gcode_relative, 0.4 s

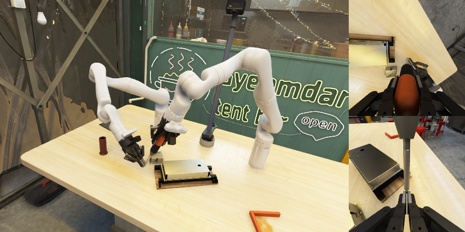R 493 -198 848, 13 79 -60, 99 -17 0, 2. L 510 -97 1017, -7 -41 -91, 68 -69 26, 35. Camera 1173 251 1484, -83 -36 -42, -43 90 8

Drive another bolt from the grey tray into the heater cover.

T1 G91 G1 X0.0 Y0.0 Z0.0 A0.0 B0.0 C0.0 S0.0
T2 G91 G1 X0.1 Y-0.5 Z-0.4 A3.6 B9.2 C21.9 S25.3
